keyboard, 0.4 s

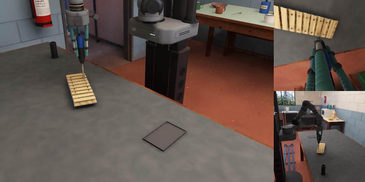R -261 436 1147, 0 100 0, -97 0 25, 34. Base. Camera 612, 1 49 87, 100 -1 0

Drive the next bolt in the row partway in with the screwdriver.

> f1 x14
